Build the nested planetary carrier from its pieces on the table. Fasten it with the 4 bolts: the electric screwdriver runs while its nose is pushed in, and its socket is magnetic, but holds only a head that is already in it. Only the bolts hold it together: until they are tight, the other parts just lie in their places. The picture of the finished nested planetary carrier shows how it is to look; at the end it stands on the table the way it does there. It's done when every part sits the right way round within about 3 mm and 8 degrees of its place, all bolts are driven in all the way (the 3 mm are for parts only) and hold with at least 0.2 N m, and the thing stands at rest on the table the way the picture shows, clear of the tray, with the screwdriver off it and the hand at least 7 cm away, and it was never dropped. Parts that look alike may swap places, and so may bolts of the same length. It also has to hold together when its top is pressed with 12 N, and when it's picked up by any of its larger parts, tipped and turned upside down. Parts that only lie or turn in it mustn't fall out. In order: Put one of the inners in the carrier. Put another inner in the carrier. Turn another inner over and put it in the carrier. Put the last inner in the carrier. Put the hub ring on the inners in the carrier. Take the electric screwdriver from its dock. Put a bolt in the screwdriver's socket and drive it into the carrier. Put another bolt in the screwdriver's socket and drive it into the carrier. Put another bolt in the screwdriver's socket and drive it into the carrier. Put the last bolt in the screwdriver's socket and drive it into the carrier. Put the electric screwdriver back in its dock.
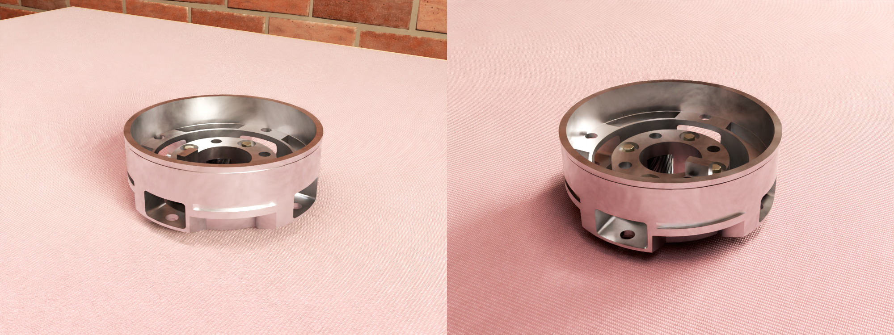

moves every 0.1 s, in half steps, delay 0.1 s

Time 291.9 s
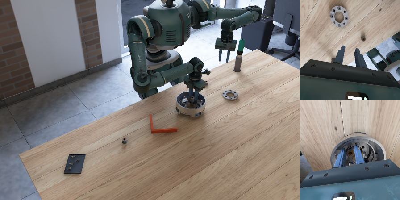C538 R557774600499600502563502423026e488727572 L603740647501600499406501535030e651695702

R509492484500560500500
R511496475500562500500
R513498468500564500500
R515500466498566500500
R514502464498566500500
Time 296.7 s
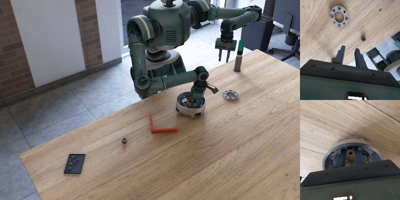C538 R562780587501600502468502405026e488732574 L603740647501600499406501535030e651695702

R500510500
R500510500
hold
hold
R500502500
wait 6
R500502500500500500514
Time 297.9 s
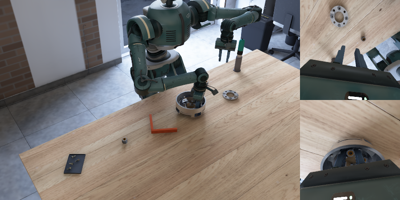C538 R562782587501600502468502405026e488733575 L603740647501600499406501535030e651695702

R500502500500500500504
hold
hold
hold
R500496500
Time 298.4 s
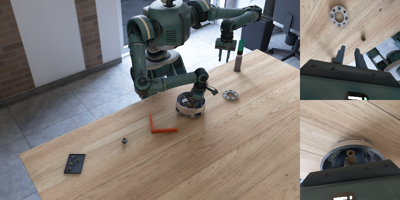C538 R562782587501600502468502405030e488733575 L603740647501600499406501535030e651695702

R500490500
R500478500
R500464500
R493450497
R485442495
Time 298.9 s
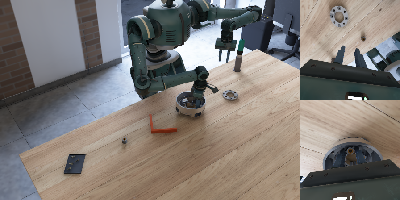C538 R562777587501600502468502405030e488730573 L603740647501600499406501535030e651695702

R469442491e473462480
R451448484500500500500
R431460477
R416472472
R405480468
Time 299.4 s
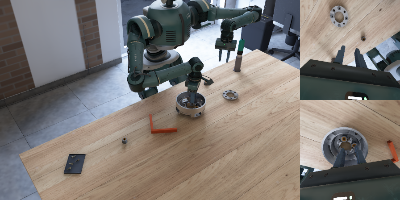C538 R549764583501600502468502405030e474722570 L603740647500600499406501535030e651695702

R403484469
R400486467
R400484467
R400482467
R400482467
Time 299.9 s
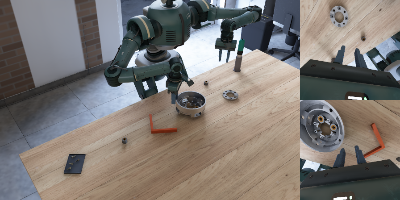C538 R523759574501600502468502405030e446713575 L603740647500600499406501535030e651695702

R400484465
R400484467
R402484467
R407484468
R420486473
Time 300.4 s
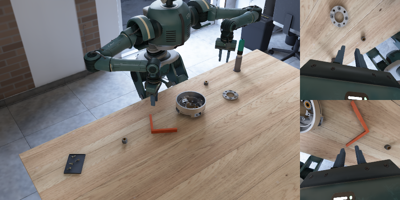C538 R497755565501600502468502405030e424699590 L603740647500600499406501535030e651695702

R438490479
R456494485
R471496490
hold
R498500498
